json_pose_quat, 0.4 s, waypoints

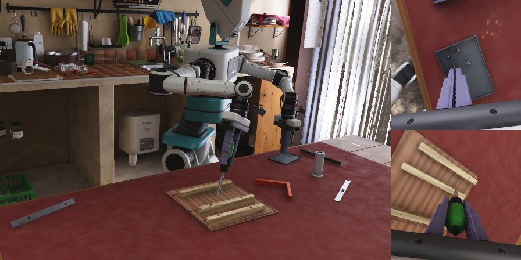R 289 -615 176, -7 -40 -91, -28 -87 40, 30. L 424 19 32, 0 0 -100, 80 -60 0, 2. Base. Camera 589 -1949 702, -29 91 -29, 95 31 5
{"right": {"position": [0.289, -0.615, 0.176], "rotation": [0.207, 0.967, -0.146, -0.005], "gripper": 0.030}, "left": {"position": [0.424, 0.019, 0.032], "rotation": [0.002, 0.896, 0.445, 0.001], "gripper": 0.002}, "base": [0.000, 0.000, 0.000]}

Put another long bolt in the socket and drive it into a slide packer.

{"right": {"position": [0.357, -0.573, 0.176], "rotation": [0.168, 0.981, -0.098, 0.009], "gripper": 0.000}, "left": {"position": [0.431, 0.022, 0.068], "rotation": [0.050, 0.921, 0.386, 0.001], "gripper": 0.004}}
